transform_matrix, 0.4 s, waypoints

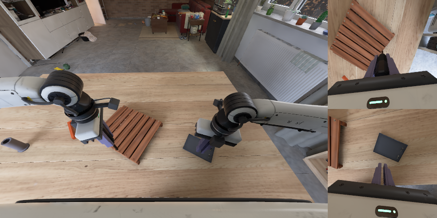R 313 -156 115, -4 11 -99, -26 -96 -10, 8. L 333 217 165, 0 0 -100, -95 -32 0, 29. Base. Head 0 50. Camera 147 0 577, 64 0 -77, 0 -100 0
right matrix: 0.966 -0.257 -0.038 0.313 -0.251 -0.961 0.113 -0.156 -0.066 -0.099 -0.993 0.115; gripper: 0.008
left matrix: 0.316 -0.949 -0.004 0.333 -0.949 -0.316 0.000 0.217 -0.001 0.003 -1.000 0.165; gripper: 0.029
base: 0.000 0.000 0.000
head: -0.001 0.873

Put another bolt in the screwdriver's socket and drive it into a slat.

right matrix: 0.895 -0.446 0.001 0.304 -0.446 -0.895 -0.003 -0.215 0.002 0.002 -1.000 0.048; gripper: 0.009
left matrix: 0.316 -0.949 -0.003 0.333 -0.949 -0.316 0.000 0.217 -0.001 0.003 -1.000 0.166; gripper: 0.000
